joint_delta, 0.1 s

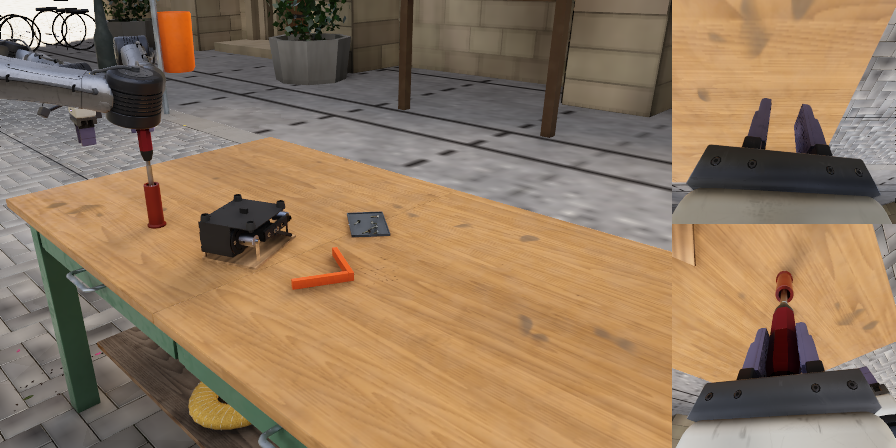R joints 76 30 -78 111 80 -99 11, 460 -84 1022, 0 0 -100, -93 37 0, 30. L joints 67 55 -86 129 71 -87 75, 380 219 936, 0 0 -100, -1 100 0, 32. Torso joints 369. Base. Camera 78 -1546 1363, 50 78 -39, 84 -54 -2

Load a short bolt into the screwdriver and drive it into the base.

R540498508501543485508470 L498499499498497502499500 T502 B500500500
